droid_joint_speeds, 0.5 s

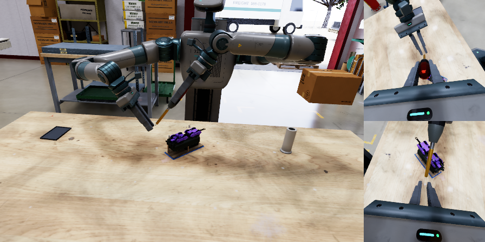R joints 69 61 -65 110 -73 75 -46, 550 -238 98, 0 56 -83, 100 1 1, 18. L joints 101 19 -89 103 105 -58 -21, 549 -132 225, 1 -57 -82, -97 20 -14, 30. Torso joints 580. Base. Camera 1369 -67 527, -90 -4 -44, -7 100 4

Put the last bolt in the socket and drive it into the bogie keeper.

[0.07, 0.05, -0.10, 0.44, -0.30, 0.16, 0.46, 0.58, 0.28, -0.17, -0.11, -0.19, 0.21, -0.55, -0.01, 0.84, 0.002, 0.000, 0.000, 0.000]
